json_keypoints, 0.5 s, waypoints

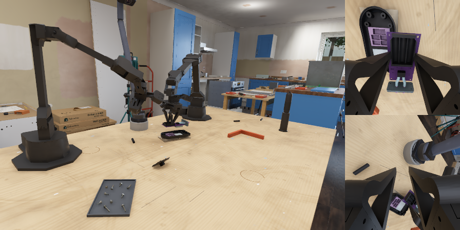R 111 -104 133, -48 37 -79, -43 69 58, 22. L 188 50 69, 1 0 -100, -94 35 -1, 38. Camera 836 -689 337, -64 74 -23, 75 66 4
{"right": {"points": [168.9, -148.1, 228.5, 119.8, -118.6, 121.0, 101.7, -89.9, 145.2]}, "left": {"points": [187.6, 49.5, 189.2, 161.4, 59.8, 69.0, 215.4, 39.3, 69.4]}}

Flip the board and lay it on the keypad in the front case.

{"right": {"points": [149.9, -146.4, 218.1, 123.3, -127.4, 100.8, 86.5, -118.1, 118.1]}, "left": {"points": [187.6, 49.5, 189.1, 163.6, 59.0, 68.9, 213.1, 40.3, 69.2]}}
